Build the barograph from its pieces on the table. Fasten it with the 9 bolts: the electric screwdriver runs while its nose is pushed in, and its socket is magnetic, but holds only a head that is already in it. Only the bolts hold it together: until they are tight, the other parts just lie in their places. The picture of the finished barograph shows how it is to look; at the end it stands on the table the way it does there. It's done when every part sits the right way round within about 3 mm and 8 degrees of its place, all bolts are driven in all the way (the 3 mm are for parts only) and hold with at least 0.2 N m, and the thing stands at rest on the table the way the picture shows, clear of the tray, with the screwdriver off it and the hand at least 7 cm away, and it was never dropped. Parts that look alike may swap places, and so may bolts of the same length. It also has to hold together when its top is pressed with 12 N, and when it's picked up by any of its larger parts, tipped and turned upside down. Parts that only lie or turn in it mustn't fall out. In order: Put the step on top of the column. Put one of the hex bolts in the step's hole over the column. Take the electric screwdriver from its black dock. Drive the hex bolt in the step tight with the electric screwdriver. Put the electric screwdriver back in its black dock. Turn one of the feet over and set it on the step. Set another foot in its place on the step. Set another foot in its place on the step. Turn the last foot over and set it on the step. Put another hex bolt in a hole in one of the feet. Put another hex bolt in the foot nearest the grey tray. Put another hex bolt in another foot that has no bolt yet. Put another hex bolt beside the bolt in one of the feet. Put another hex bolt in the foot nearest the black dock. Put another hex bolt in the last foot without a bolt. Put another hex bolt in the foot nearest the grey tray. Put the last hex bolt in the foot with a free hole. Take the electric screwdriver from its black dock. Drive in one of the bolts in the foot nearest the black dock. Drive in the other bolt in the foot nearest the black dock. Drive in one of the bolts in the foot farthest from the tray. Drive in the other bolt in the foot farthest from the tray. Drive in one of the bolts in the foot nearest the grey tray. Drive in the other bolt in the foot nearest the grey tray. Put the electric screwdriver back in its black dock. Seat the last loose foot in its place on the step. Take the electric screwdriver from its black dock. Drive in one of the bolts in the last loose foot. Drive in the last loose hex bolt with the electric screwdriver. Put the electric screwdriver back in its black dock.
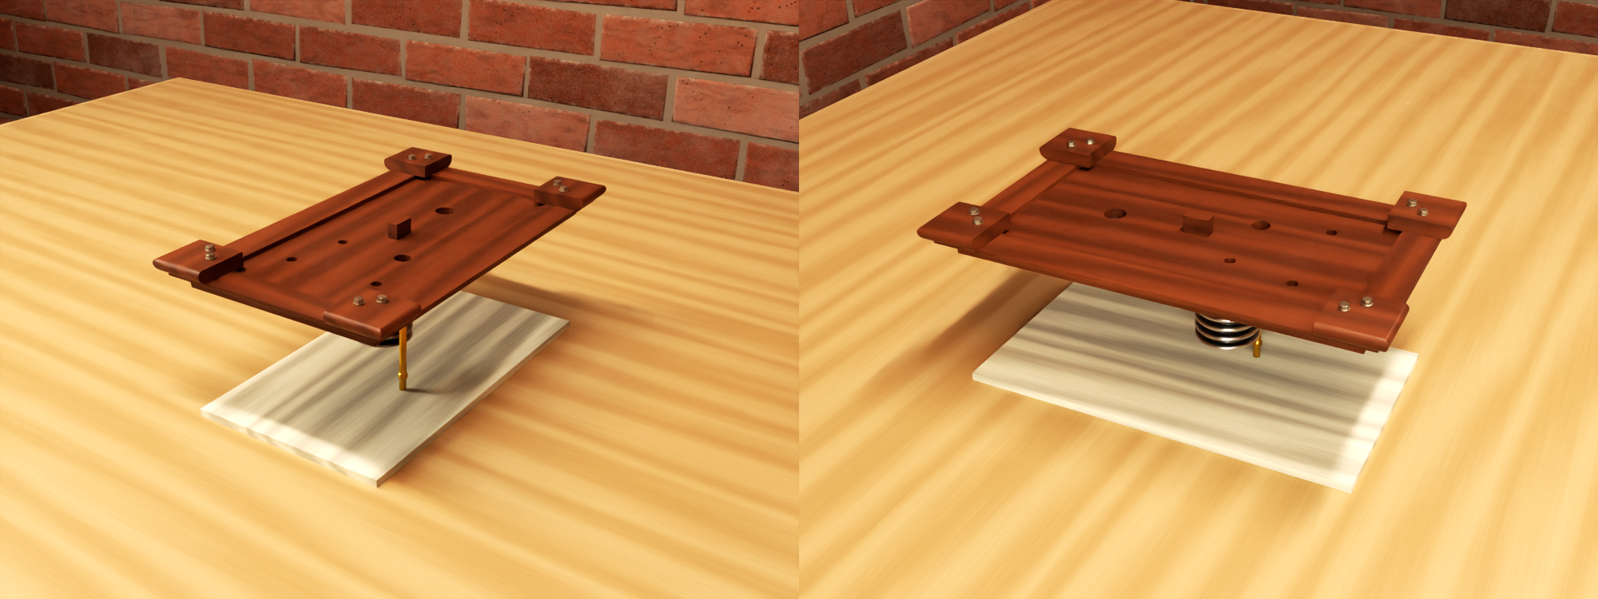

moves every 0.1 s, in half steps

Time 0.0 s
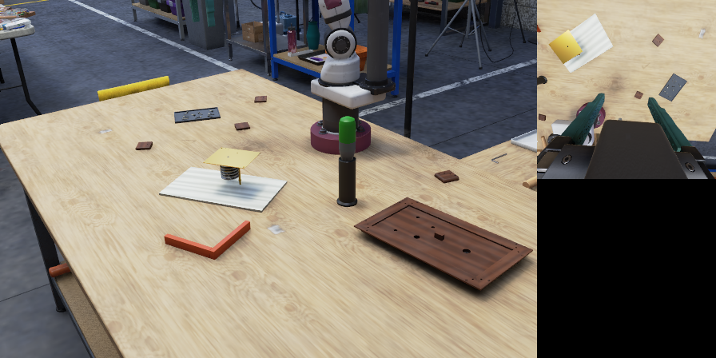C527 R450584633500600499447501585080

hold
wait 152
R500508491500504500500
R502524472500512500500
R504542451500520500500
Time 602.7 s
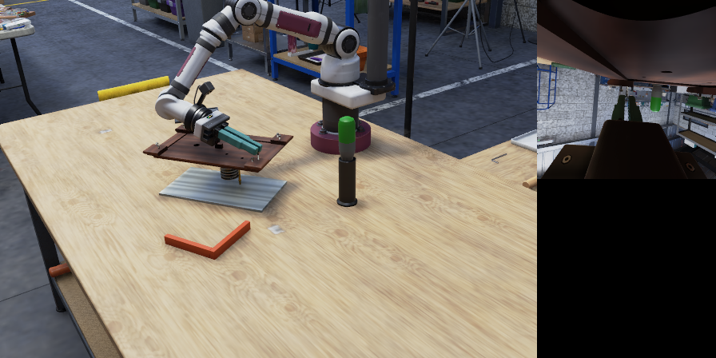C527 R485635540581529449553500585006

R502506499
R503504501
hold
hold
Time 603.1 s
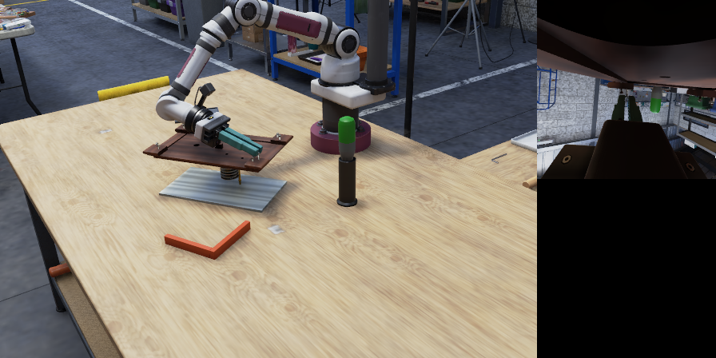C527 R485636540581529449553501585006

hold
hold
hold
hold
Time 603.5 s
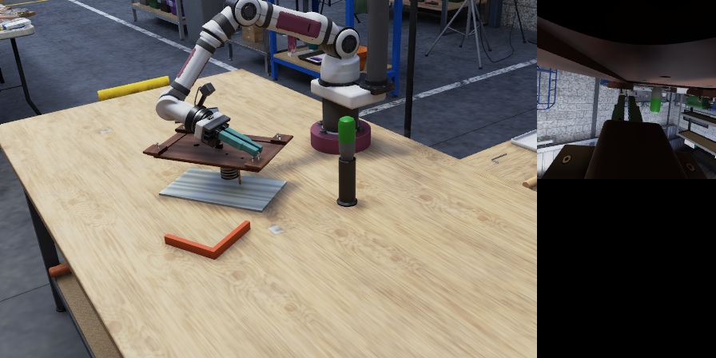C527 R485636540581529449553501585006

hold
hold
hold
hold
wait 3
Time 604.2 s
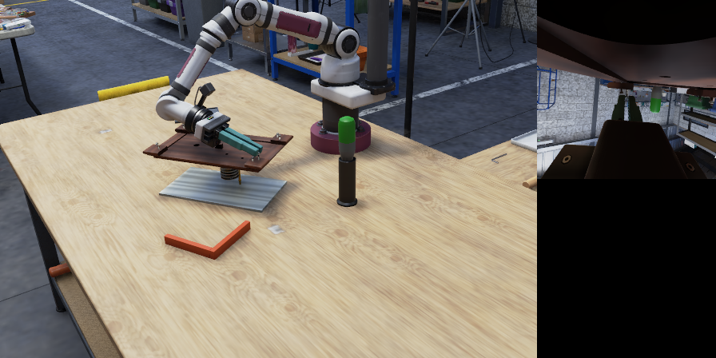C527 R485636540581529449553501585006

R500502500
R500504500
hold
R500500500500500500514
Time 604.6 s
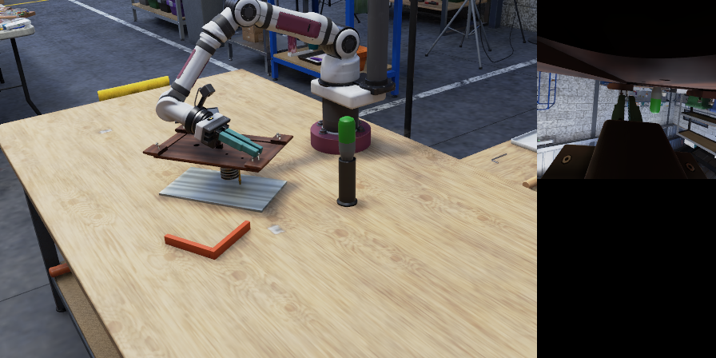C527 R485636540581529449553500585006

R500500500500500500506
hold
hold
hold
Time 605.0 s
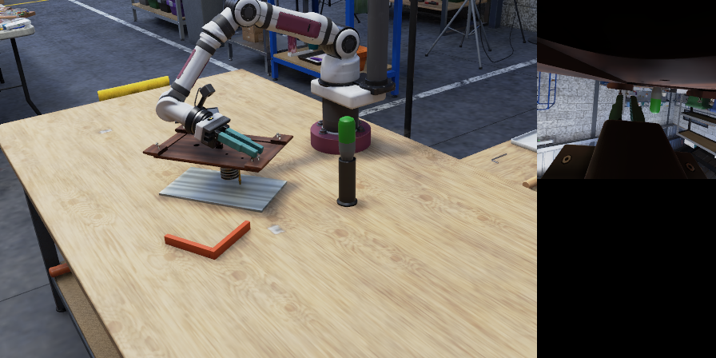C527 R485636540581529449553500585012

hold
hold
hold
hold
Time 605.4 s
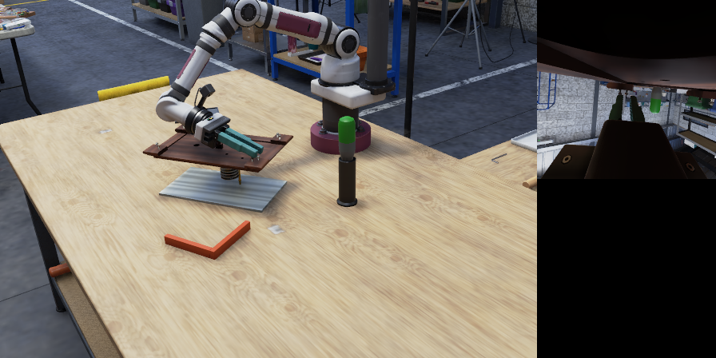C527 R485636540581529449553500585012

hold
hold
hold
hold
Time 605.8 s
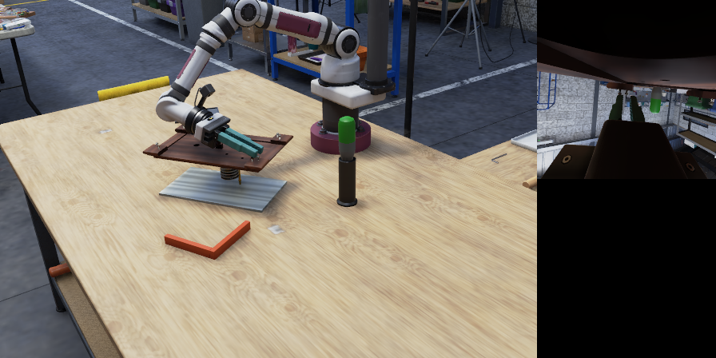C527 R485636540581529449553500585012

hold
hold
hold
hold
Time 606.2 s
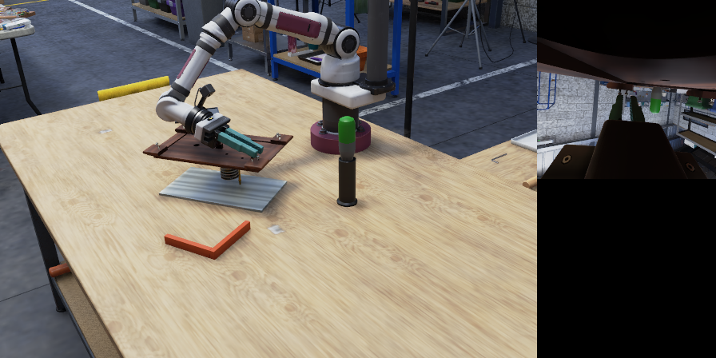C527 R485636540581529449553500585012

hold
hold
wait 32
R498494501
R495482503
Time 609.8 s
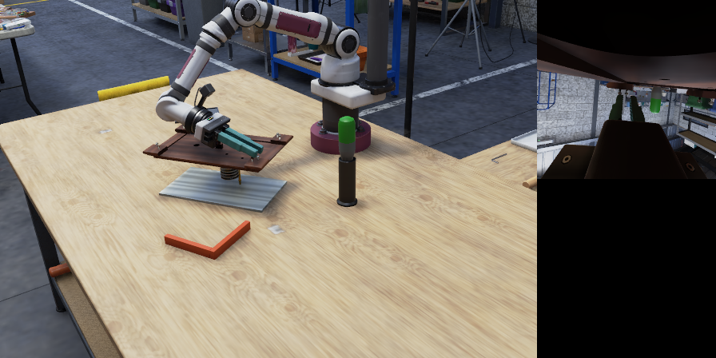C527 R485636540581529449553500585012

R493470504497498504505
R505466506495494512500
R522462507490488525517
R538460508483478542500
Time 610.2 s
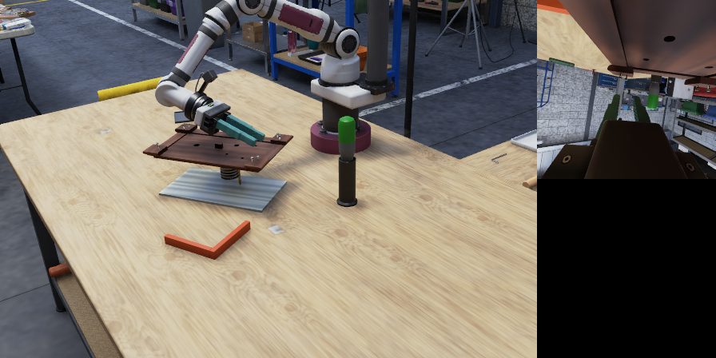C527 R486629542580535452548509587029

R551460508476470555512
R559460506474464558500
R561464505476460559512
R558468509476456559500
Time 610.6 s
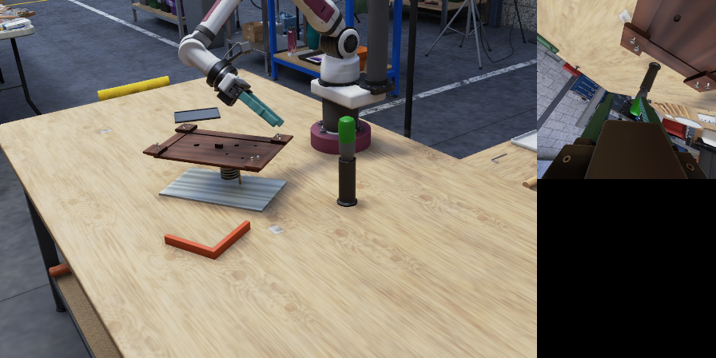C527 R498620543570560462515539591053

R556472510477454556507
R555478508478450554500
R557484507480448553500
R556490505482448552500
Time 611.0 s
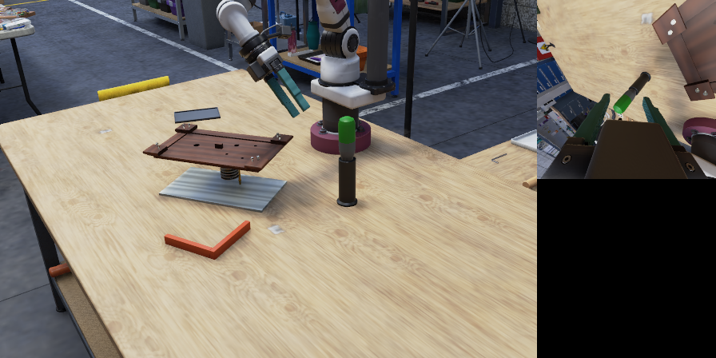C527 R511616545551581472465550579060

R555496503483446551500
R554500504485444550500
R553502507487444549505
R553504507490444547500
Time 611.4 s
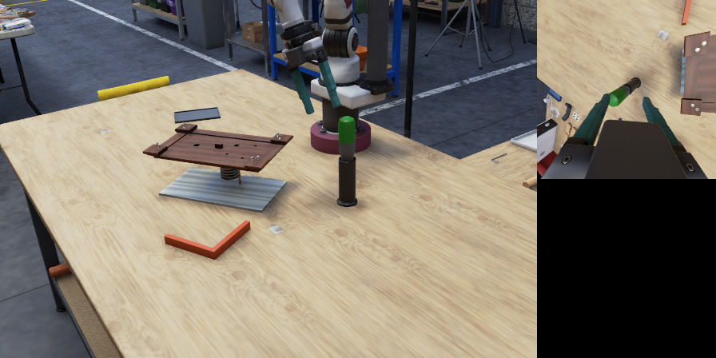C527 R522616546527594478420534550060

R553502507492444547500
R547502510493446544497
R538506508496456536500
R523516502497472521500
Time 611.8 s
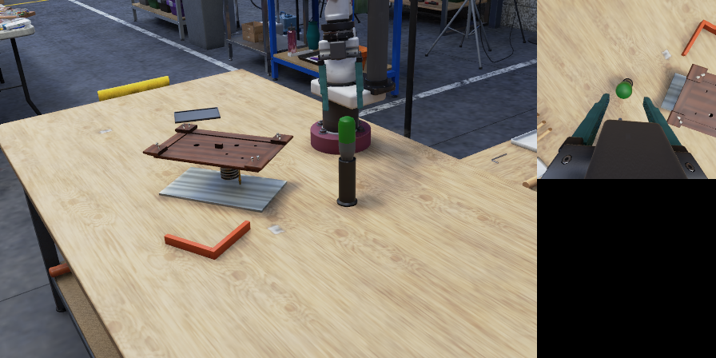C527 R532617547502598480401505513062

R510520497500486509500
R502514499
hold
hold
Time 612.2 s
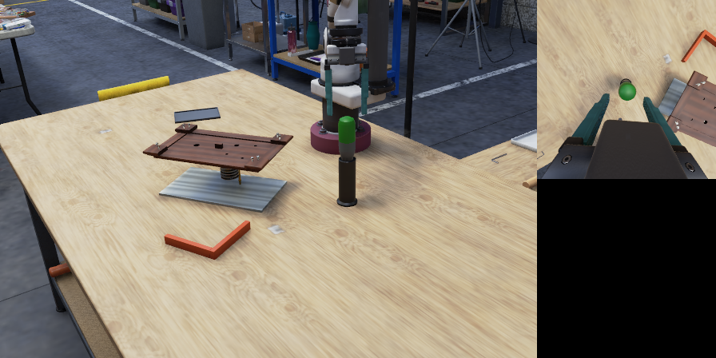C527 R533620547499598480400500507062

hold
hold
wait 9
R501508497
R499528494
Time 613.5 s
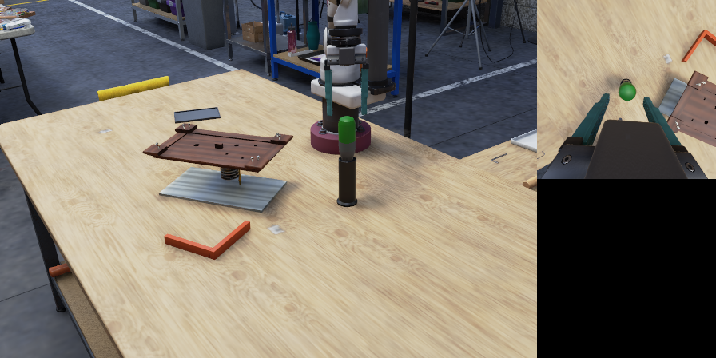C527 R533620547499598480400501507062

R499548489
R499560485
R500558487
R499544489
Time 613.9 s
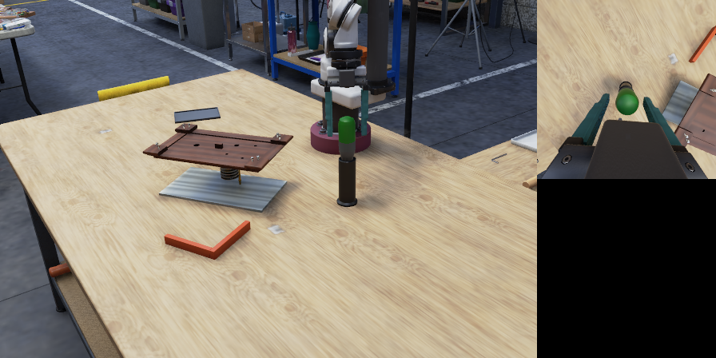C527 R533632544499598480400501507062

R499530494
R498522496
R499518498
R499518498
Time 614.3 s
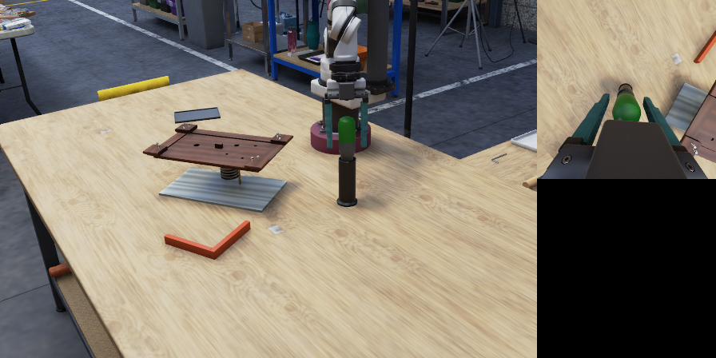C527 R533638543499598480400501507062

R498514496
R499506498
hold
hold
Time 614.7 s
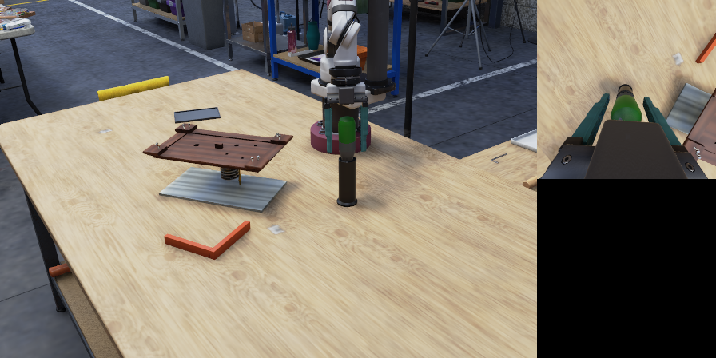C527 R533640543499598480400501507062

R500500500500500500460
R500500500500500500460
R500500500500500500460
R500500500500500500460
